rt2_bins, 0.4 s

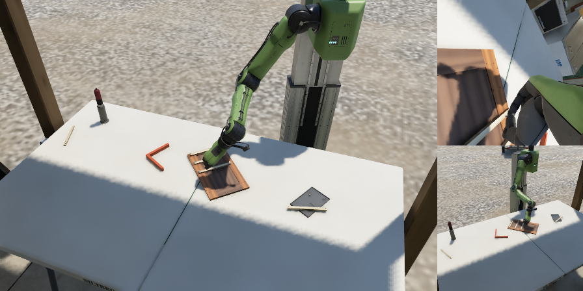R 375 -545 66, -47 -22 -86, 68 -70 -20, 0, tips 18 39 106, 19 52 108, 7 43 69, -10 41 61. Base. Camera 1573 -522 1197, -76 1 -65, 2 100 -1

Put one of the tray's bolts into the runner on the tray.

0 129 129 128 129 128 128 255 128 128 128 128 128 128 128 128 128 128 128 128 128 128 128
